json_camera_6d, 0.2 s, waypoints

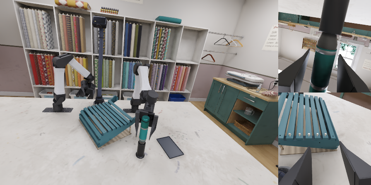R -377 26 936, 34 73 -60, -71 -22 -67, 62. L 19 214 611, -22 59 -78, 97 18 -15, 62. Camera 556, 11 -92 -37
{"right": {"position": [-0.377, 0.026, 0.936], "rotation": [0.620, -0.651, -0.437, -0.708, -0.224, -0.670], "gripper": 0.062}, "left": {"position": [0.019, 0.214, 0.611], "rotation": [-0.051, 0.789, 0.612, 0.973, 0.176, -0.146], "gripper": 0.062}}

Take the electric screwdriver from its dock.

{"right": {"position": [-0.377, 0.026, 0.936], "rotation": [0.615, -0.649, -0.448, -0.715, -0.218, -0.665], "gripper": 0.062}, "left": {"position": [0.019, 0.214, 0.611], "rotation": [-0.050, 0.787, 0.615, 0.972, 0.179, -0.149], "gripper": 0.028}}
